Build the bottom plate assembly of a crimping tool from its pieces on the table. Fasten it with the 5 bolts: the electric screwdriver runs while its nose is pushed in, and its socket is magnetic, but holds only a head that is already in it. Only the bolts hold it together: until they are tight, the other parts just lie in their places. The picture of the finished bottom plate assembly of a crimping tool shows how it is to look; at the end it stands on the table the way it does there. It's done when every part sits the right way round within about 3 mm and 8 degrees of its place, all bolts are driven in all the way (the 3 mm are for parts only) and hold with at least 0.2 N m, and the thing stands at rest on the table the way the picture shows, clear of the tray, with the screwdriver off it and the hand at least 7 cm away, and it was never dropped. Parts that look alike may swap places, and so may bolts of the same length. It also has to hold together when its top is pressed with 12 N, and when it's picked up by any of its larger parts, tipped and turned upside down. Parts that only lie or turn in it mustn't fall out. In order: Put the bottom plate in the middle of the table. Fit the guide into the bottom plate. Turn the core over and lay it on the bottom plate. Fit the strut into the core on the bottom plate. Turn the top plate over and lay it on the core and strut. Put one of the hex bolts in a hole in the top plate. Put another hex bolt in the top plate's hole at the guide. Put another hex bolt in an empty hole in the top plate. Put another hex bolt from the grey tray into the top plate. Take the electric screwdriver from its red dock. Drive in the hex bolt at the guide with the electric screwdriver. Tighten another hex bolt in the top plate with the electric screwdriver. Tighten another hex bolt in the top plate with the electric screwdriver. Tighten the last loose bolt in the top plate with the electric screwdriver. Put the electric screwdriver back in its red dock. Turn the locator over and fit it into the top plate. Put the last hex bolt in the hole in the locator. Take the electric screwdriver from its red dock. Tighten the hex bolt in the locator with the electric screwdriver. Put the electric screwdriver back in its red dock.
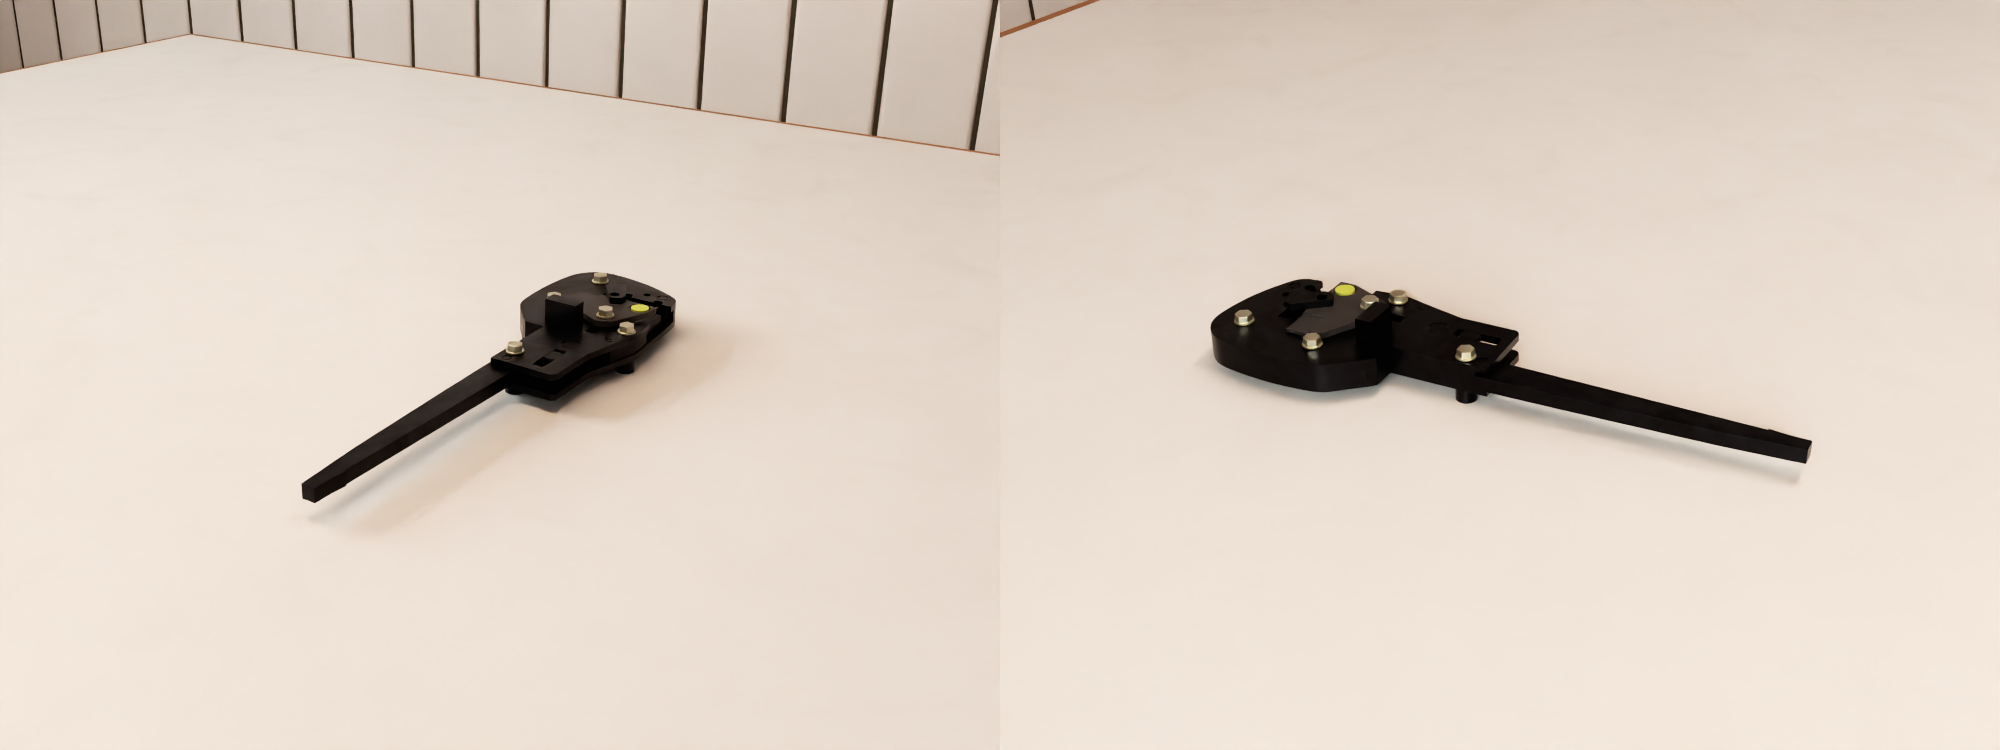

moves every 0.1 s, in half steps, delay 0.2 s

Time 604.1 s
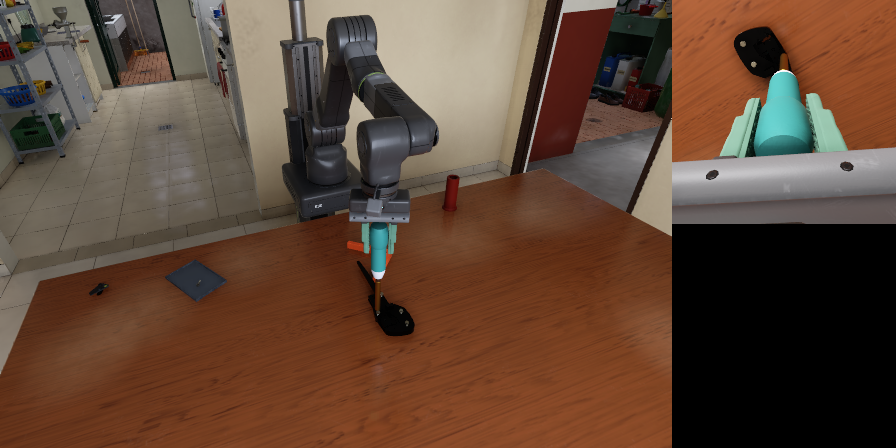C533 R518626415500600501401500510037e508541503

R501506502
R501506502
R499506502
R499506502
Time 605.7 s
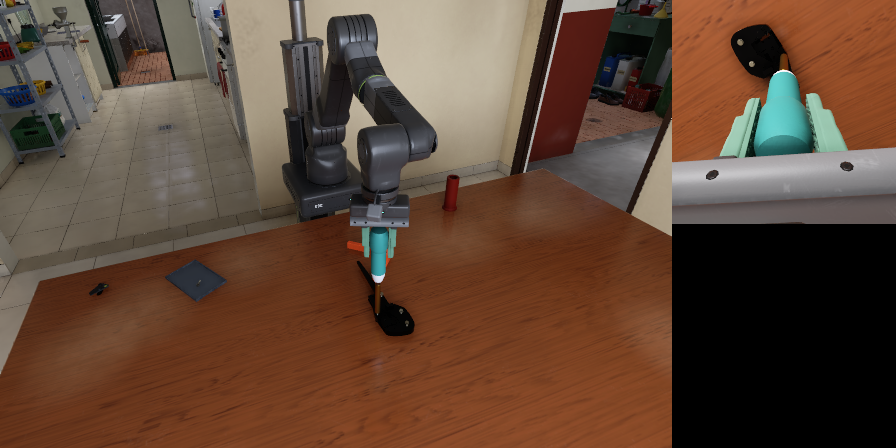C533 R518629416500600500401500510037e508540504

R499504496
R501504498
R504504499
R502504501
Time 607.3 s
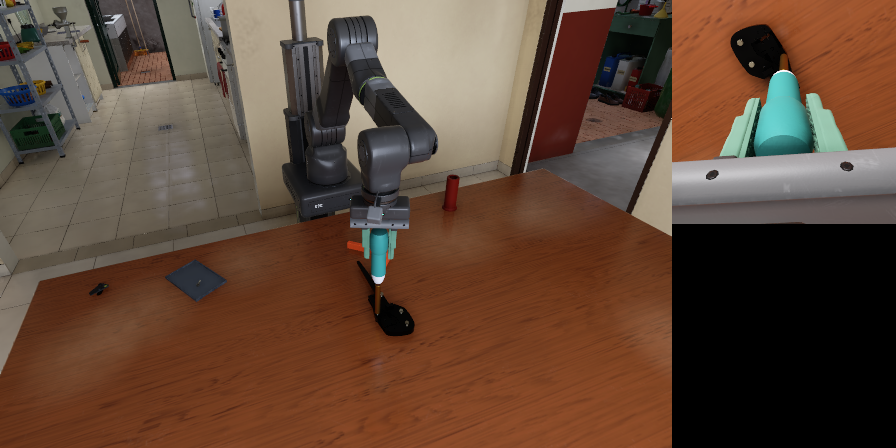C533 R518630416500600501401500510037e509541503

R502502501
R505504503
hold
R502504506
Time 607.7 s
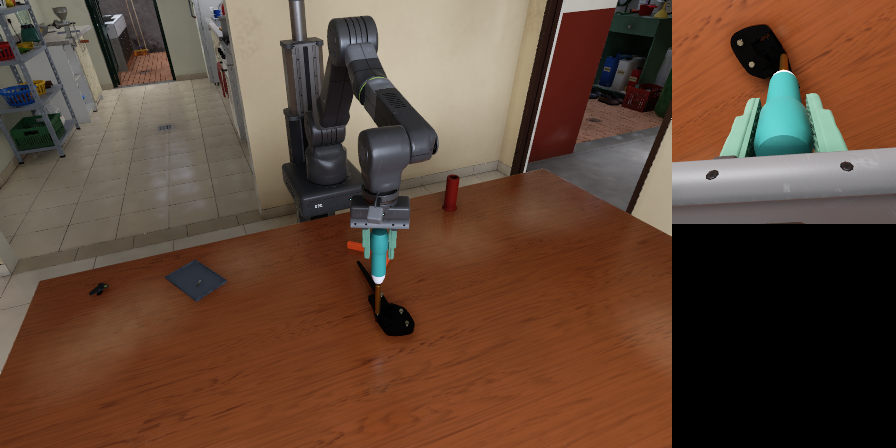C533 R518630416500600501401499511037e509541503

R498504507
R495504505
R494504502
R496504499
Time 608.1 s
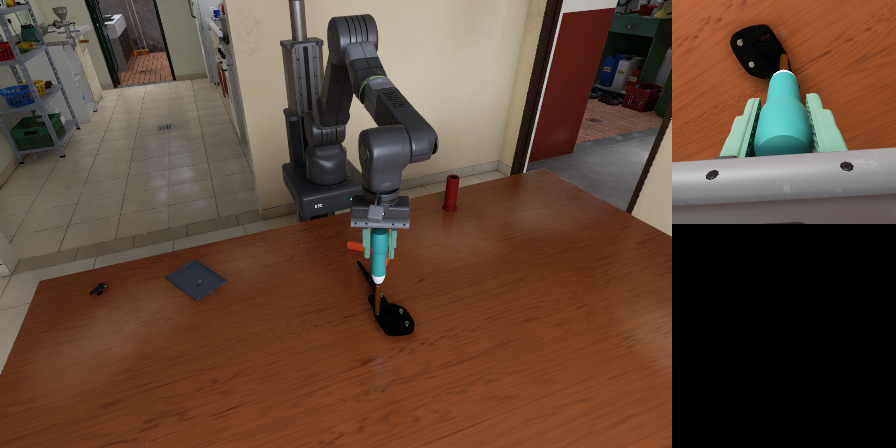C533 R518630416500600500401500510037e509540503

R497504497
R499504496
R501504498
R504504499
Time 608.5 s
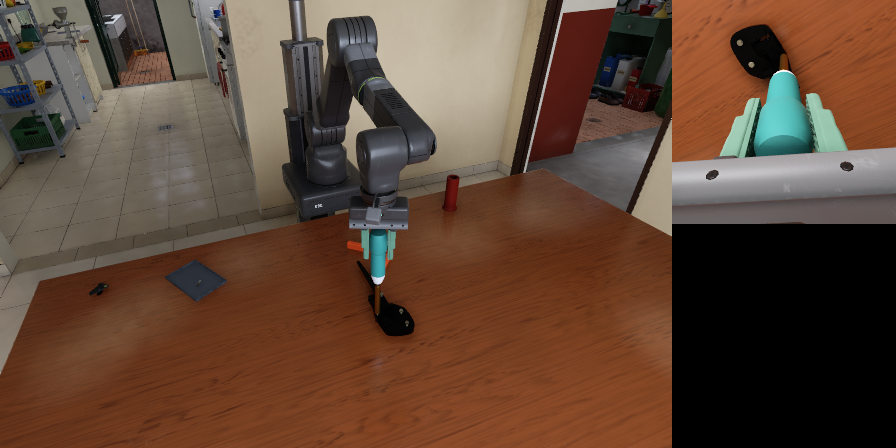C533 R517630415501600501401501510037e508541503

R504504501
R503504503
R499504504
hold
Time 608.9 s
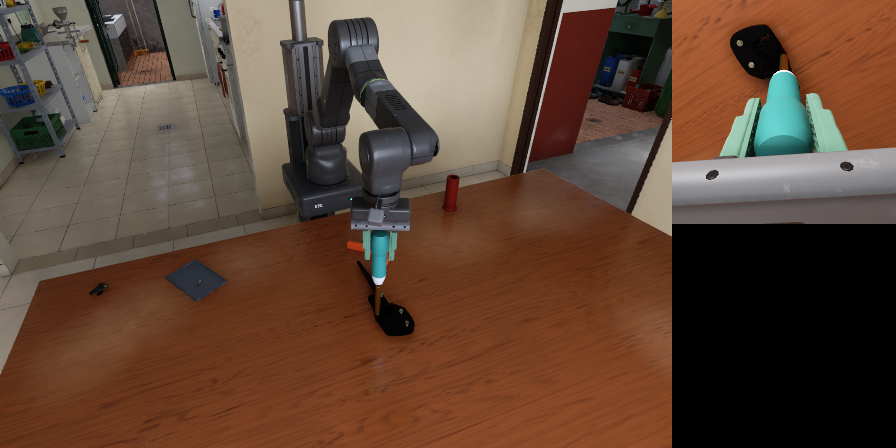C533 R518631415499600501401499510037e509542502

R499502502
hold
hold
hold
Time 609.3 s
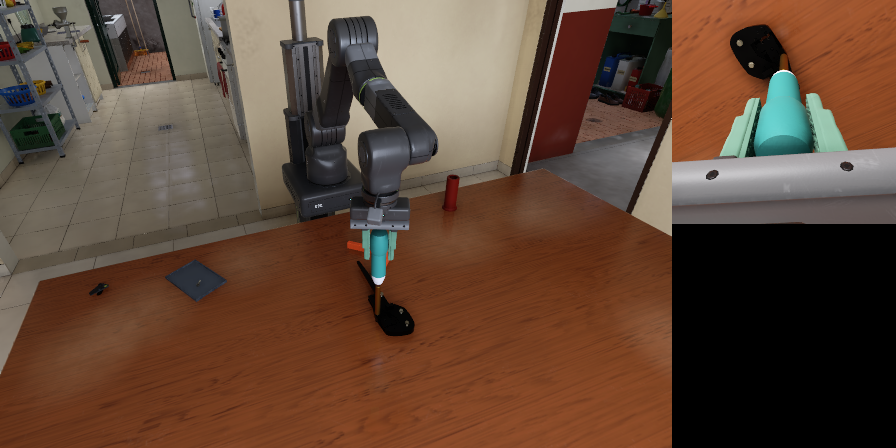C533 R518631416500600501401500510037e509541503

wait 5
R501506502
R501510502
R501510502
R500510500
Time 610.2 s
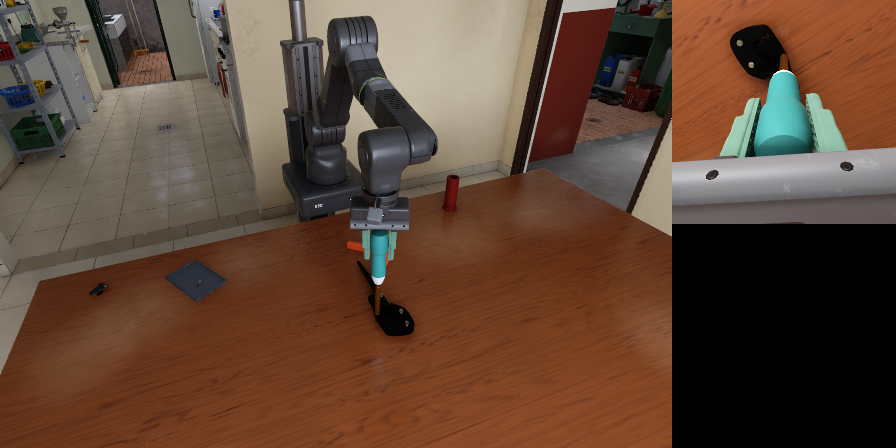C533 R518631416500600501401500510037e509541503

R500510500
R499510502
R499512502
hold
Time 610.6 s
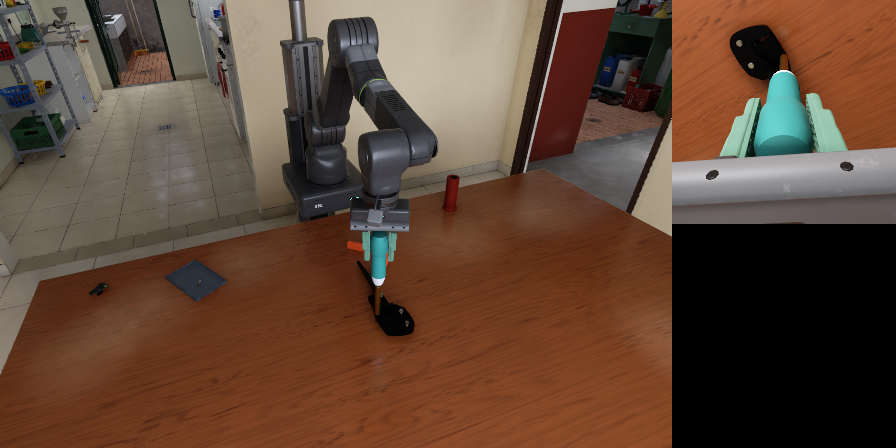C533 R518631416500600501401500510037e509542502

hold
R501512502
hold
hold
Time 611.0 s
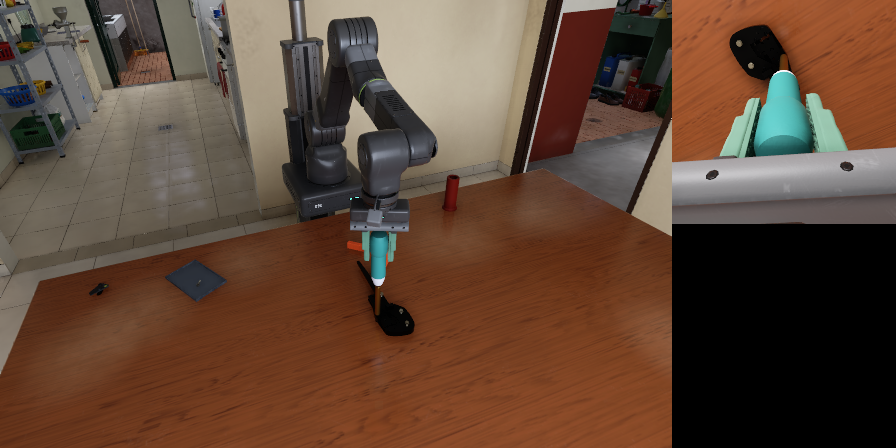C533 R518632416500600501401500510037e509542502

hold
R501512502
hold
hold
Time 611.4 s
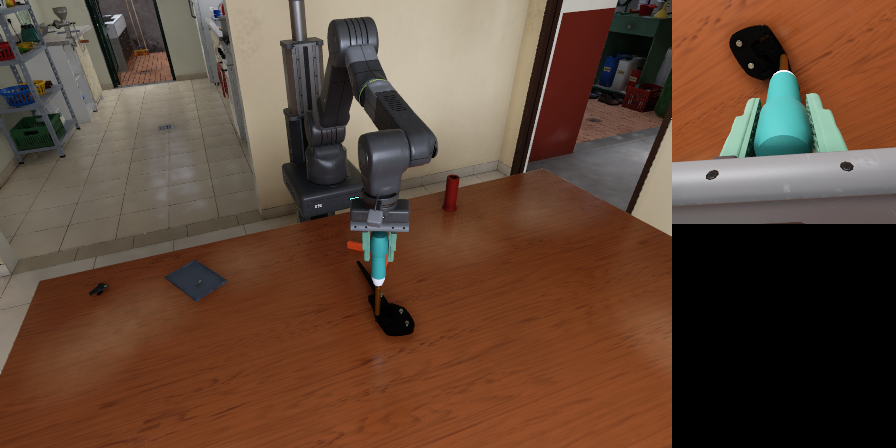C533 R518632416500600501401500510037e509542502

hold
R499512502
hold
hold
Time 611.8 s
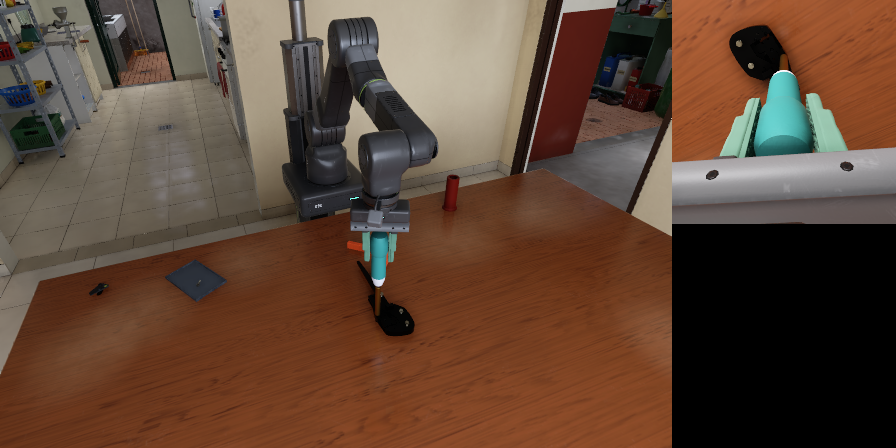C533 R518632416500600501401500510037e509542502

R501512502
hold
hold
hold
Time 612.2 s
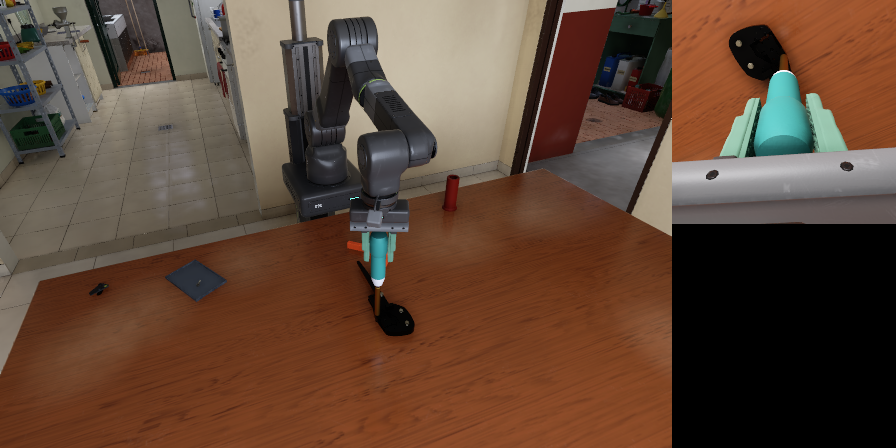C533 R518632416500600501401500510037e509542502

R501514502
hold
R501512502
hold
hold
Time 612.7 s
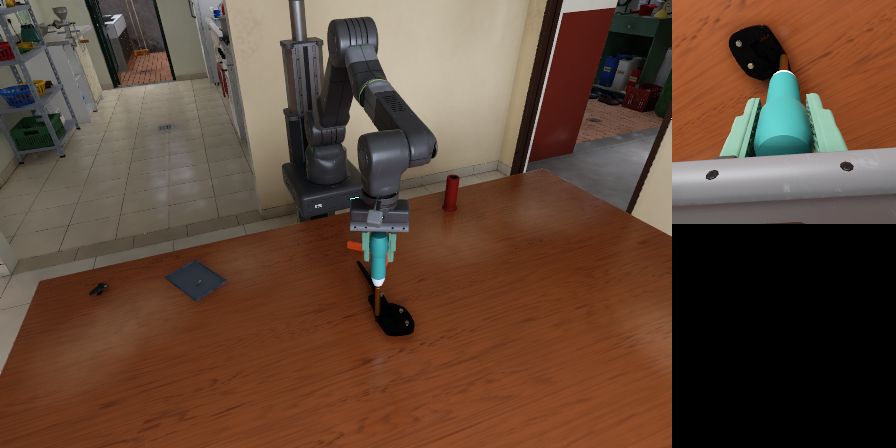C533 R518632416500600501401500510037e509542502

hold
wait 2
R501514502
hold
R501512502
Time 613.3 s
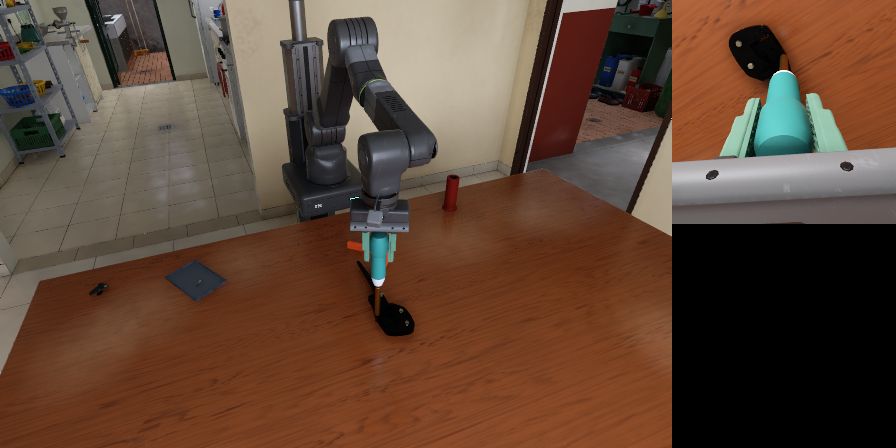C533 R518632416500600501401500510037e509542502

hold
hold
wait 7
R501512502499498498500
R501512502499494498500
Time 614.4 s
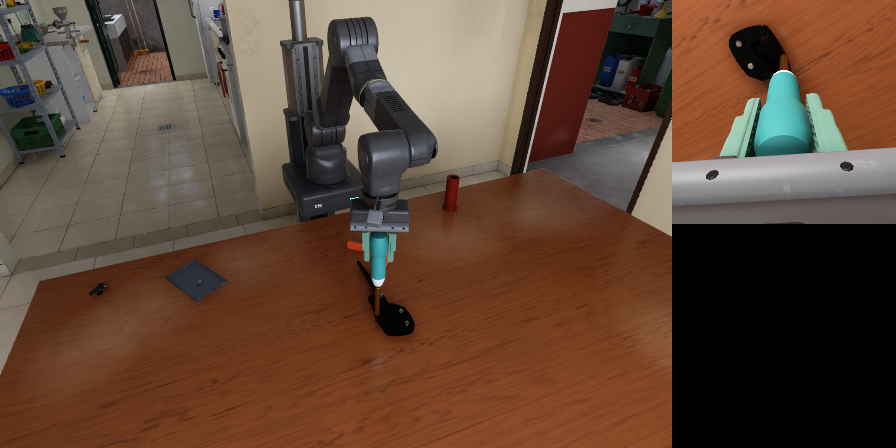C533 R518632416500600501401500510037e509542502

R499494502499488498500
R499466502500482500500
R499456502500484500500
R497468503
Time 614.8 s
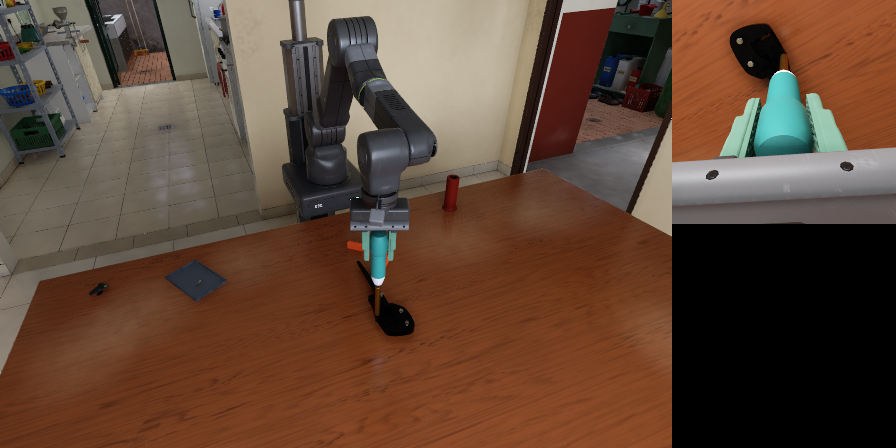C533 R518631416500600501400500504037e509541503

R499488502
hold
hold
hold
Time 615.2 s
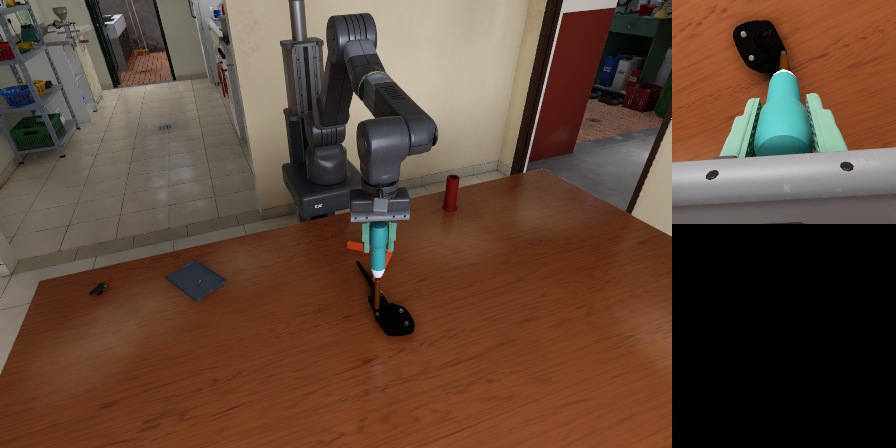C533 R517626416500600501400500499037e508540504

hold
hold
hold
hold
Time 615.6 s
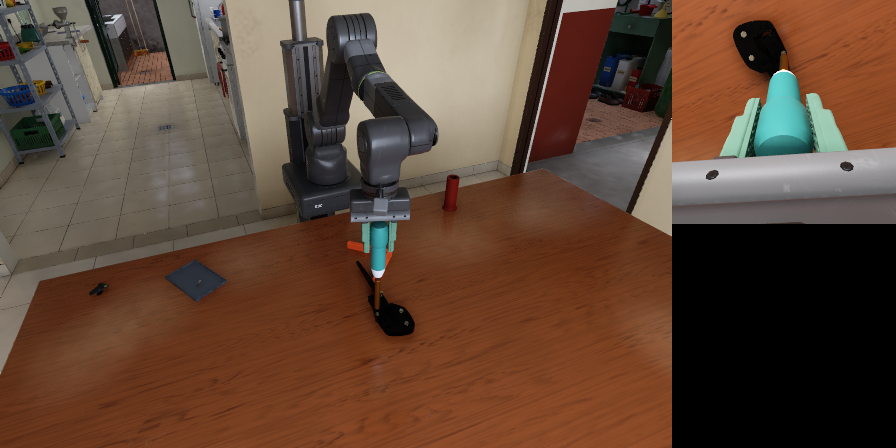C533 R517626416500600501400500499037e508540504

hold
hold
hold
hold
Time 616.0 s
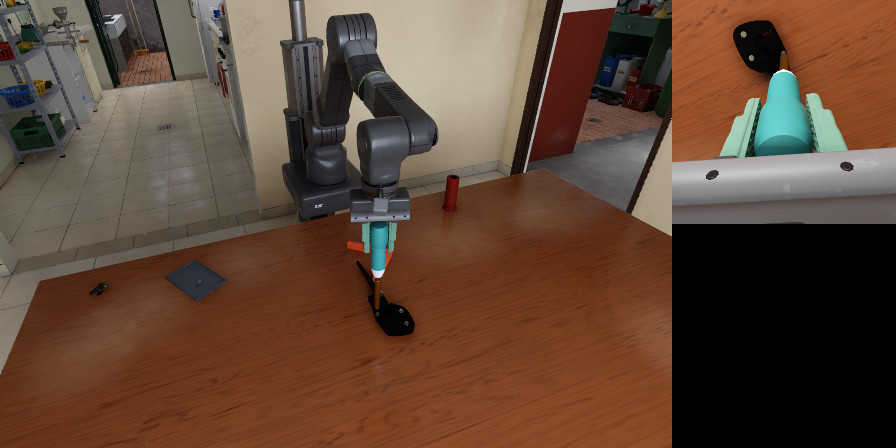C533 R517626416500600501400500499037e508540504

hold
hold
hold
hold
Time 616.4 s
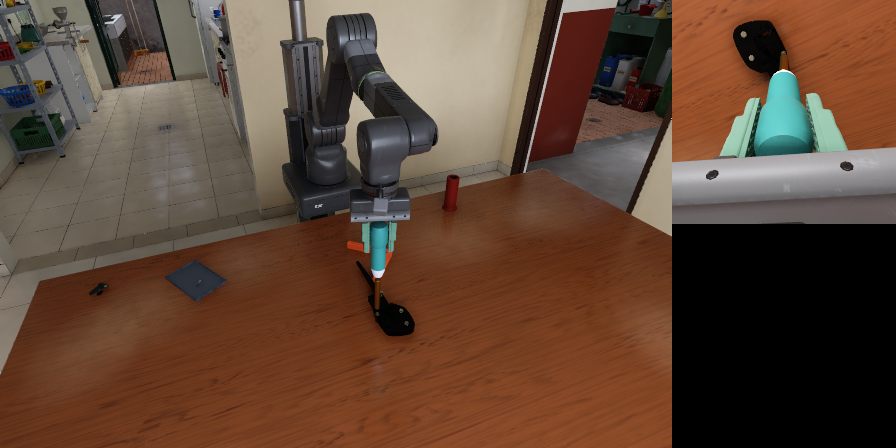C533 R517626416500600501400500499037e508540504

hold
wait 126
R502496501
R511494495500502500500
R523492487500506500500
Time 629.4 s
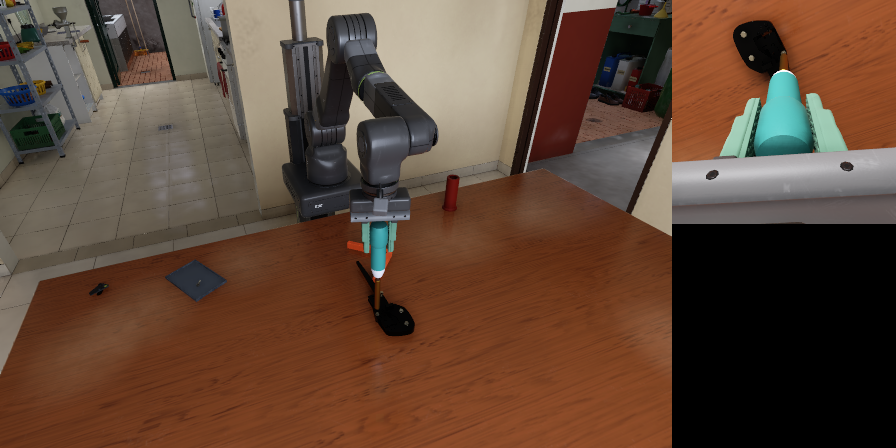C533 R518626416500600501400500499037e508540504

R540492478500508500500
R550492471500510500500
R552490464499512498500
R543490469498510499500
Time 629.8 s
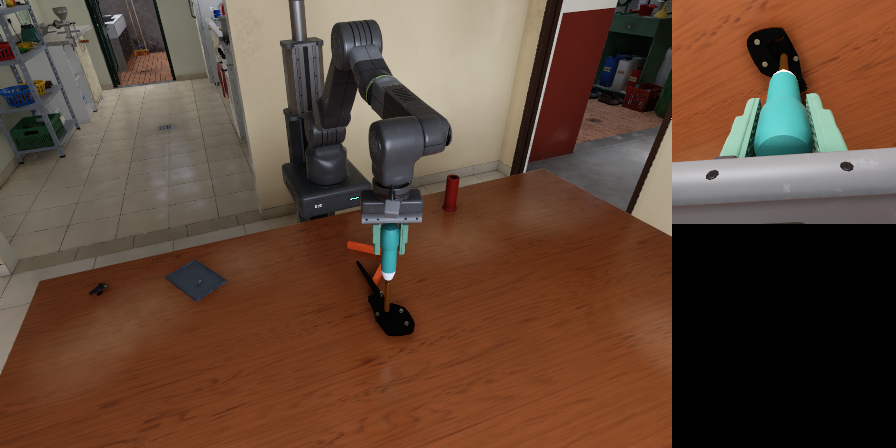C533 R523625413500600501400500502037e511543502

R530494481498508501500
R518496491
hold
hold
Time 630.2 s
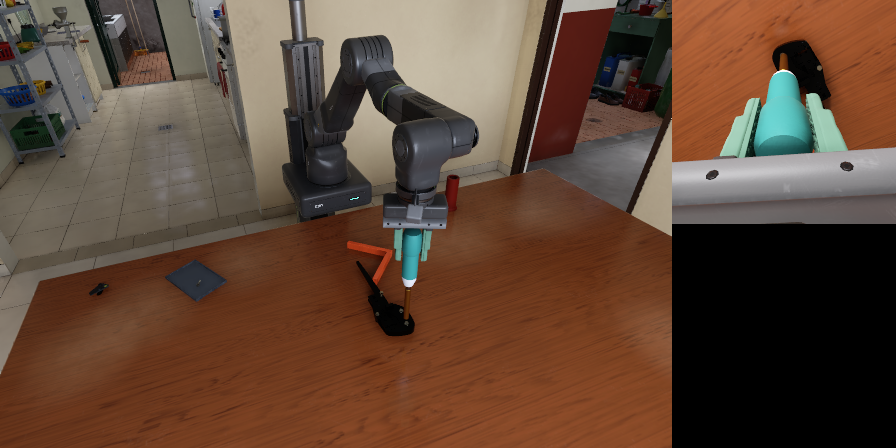C533 R533624406500600501401500511037e516550496

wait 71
R499498504
R498502509
R498506509
R498506507
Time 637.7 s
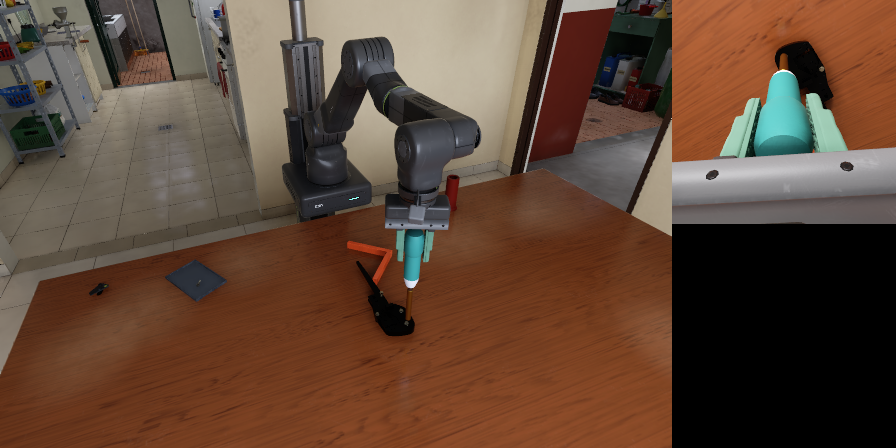C533 R533624405500600500401500511037e517551496

R499506502
R499504502
R499506502
R501506502
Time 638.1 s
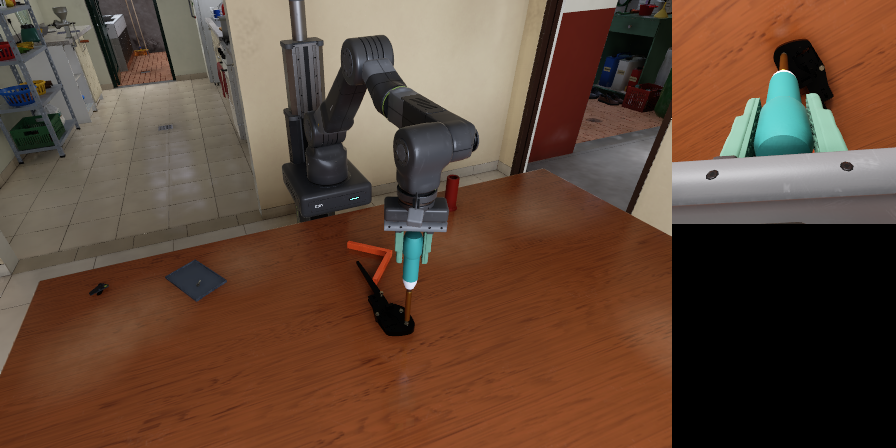C533 R533627406500600500401500511037e516550497

R501506502
R499504502
R499506502
R499506502
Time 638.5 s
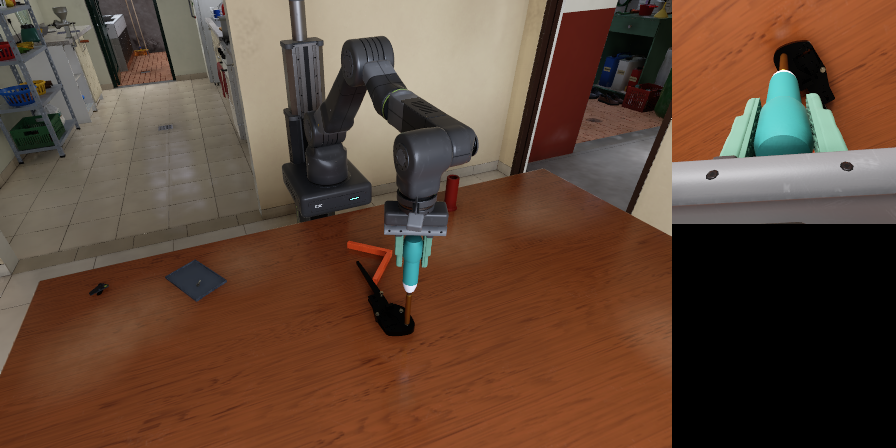C533 R533629406500600500401500511037e517551496

R500508500
R504506499
hold
R505504503
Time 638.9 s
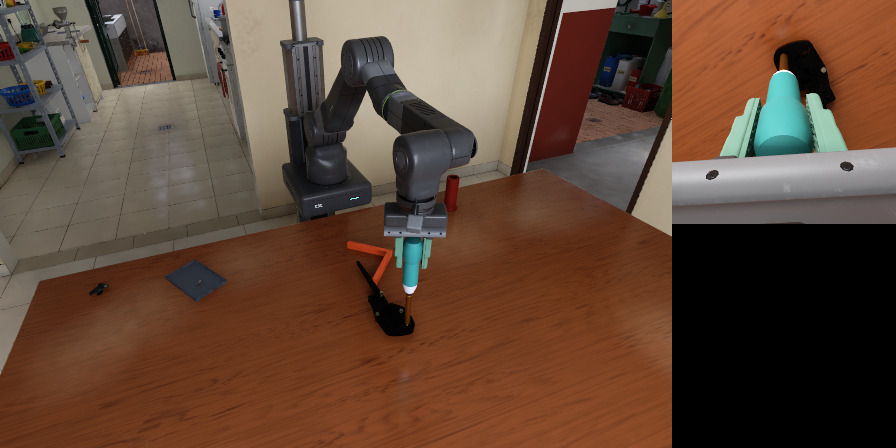C533 R533629407500600501401500511037e517551496

R505504505
R504504507
R500504506
R498504507
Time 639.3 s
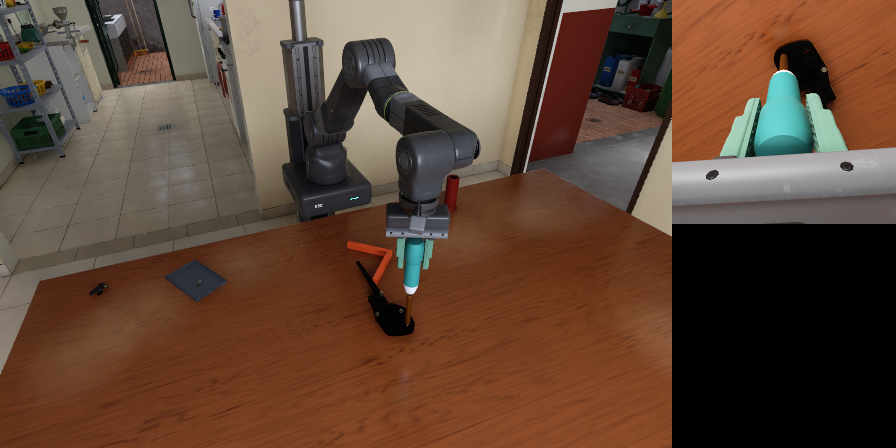C533 R534630407499600501401499511037e517552496

R495506505501500498500
R494506502
R496504499
R499504498
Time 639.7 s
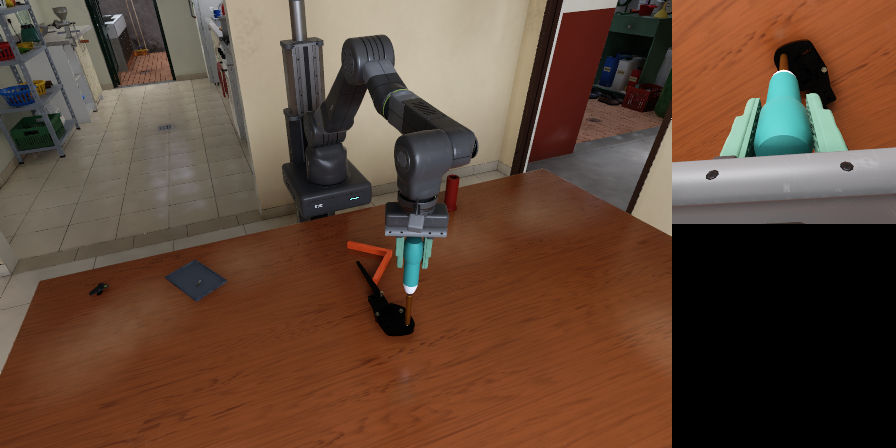C533 R533630407500600500401500511037e517550497

R500506500
R502506501
hold
R501506504
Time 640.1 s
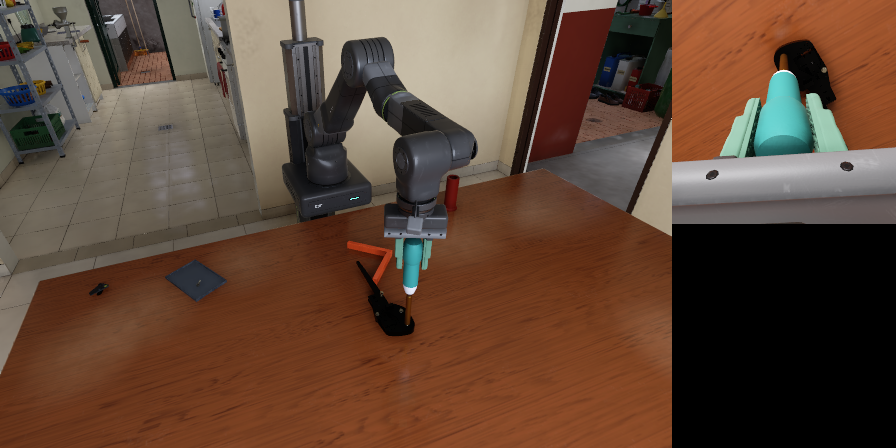C533 R533630407500600501401500511037e517551496

hold
hold
hold
hold
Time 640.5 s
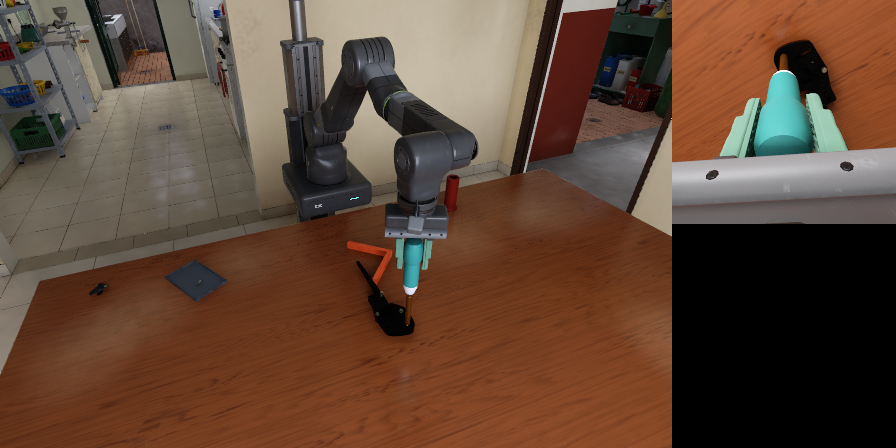C533 R533630407500600500401500511037e517551496

hold
hold
hold
hold
